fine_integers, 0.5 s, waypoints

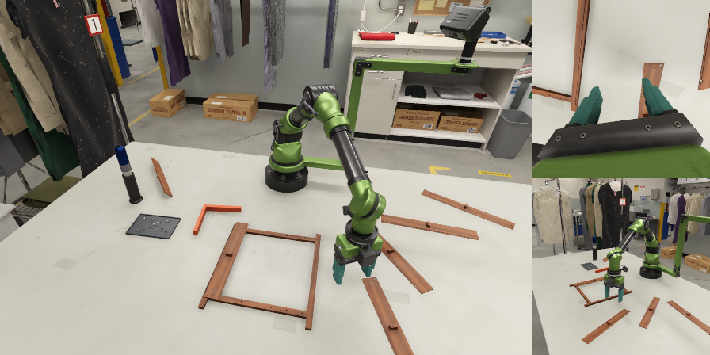R 461 251 68, 1 0 -100, -50 86 -1, 69. Camera 987 174 691, -80 -21 -56, -24 97 -2
46070,25141,6770,-8156,30288,-95,6888

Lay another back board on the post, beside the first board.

45928,31898,5849,-5511,30865,14,6988
